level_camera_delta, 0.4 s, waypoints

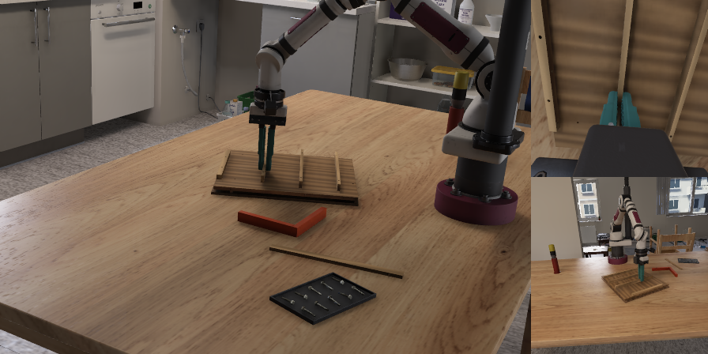R 32 526 1618, 0 100 0, 100 0 -6, 5. Camera 567, 2 32 95, 100 -6 0

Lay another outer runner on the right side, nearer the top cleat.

R500503499500500500495
